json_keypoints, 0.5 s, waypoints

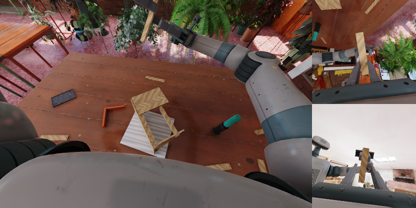R 607 79 444, -56 66 50, 76 65 0, 50. L 589 98 494, 55 -66 -50, 76 64 -1, 26. Base. Camera 124 12 620, 52 8 -85, 15 -99 0
{"right": {"points": [674.8, -0.5, 384.4, 580.6, 56.0, 444.2, 634.0, 101.5, 444.2]}, "left": {"points": [522.9, 177.3, 554.5, 607.1, 112.4, 494.1, 571.7, 82.6, 494.6]}, "base": [0.0, 0.0, 0.000]}

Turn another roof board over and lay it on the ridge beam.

{"right": {"points": [664.8, 8.9, 392.1, 575.0, 69.4, 452.0, 621.1, 108.1, 451.9]}, "left": {"points": [523.0, 177.2, 554.4, 597.1, 104.0, 494.1, 581.6, 90.9, 494.3]}, "base": [0.0, 0.1, 0.000]}
